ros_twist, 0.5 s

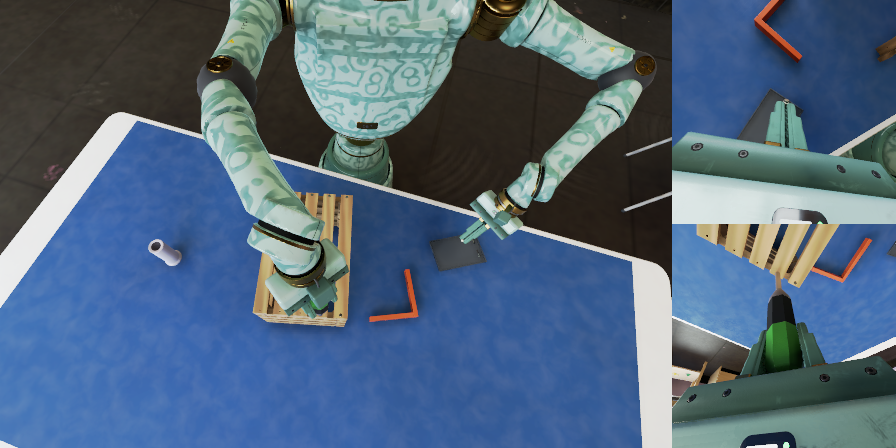R 673 -98 359, 23 18 -96, -64 77 0, 34. L 456 262 146, 30 -43 -85, -81 -58 1, 2. Base. Camera 766 -79 910, -40 0 -92, -4 100 2

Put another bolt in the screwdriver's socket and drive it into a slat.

right_twist: {linear: {x: 0.000, y: 0.000, z: -0.002}, angular: {x: 0.00, y: 0.00, z: 0.00}}
right_gripper: {position: 0.024}
left_twist: {linear: {x: -0.004, y: -0.036, z: 0.060}, angular: {x: -0.28, y: -0.13, z: -0.63}}
left_gripper: {position: 0.000}
cmd_vel: {linear: {x: 0.000, y: 0.000}, angular: {z: 0.000}}
